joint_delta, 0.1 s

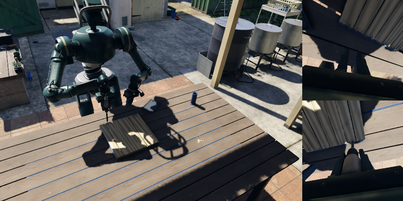R joints 60 31 -72 115 66 -101 81, 376 -89 165, 1 0 -100, -6 -100 0, 34. L joints 15 28 -38 120 44 -102 62, 330 103 86, -1 -24 -97, 18 -96 24, 20. Torso joints 441. Base. Camera 1442 -494 1104, -64 46 -61, 54 84 6

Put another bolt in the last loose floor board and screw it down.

R500500501501501499500490 L514580539444654509486501 B500500500
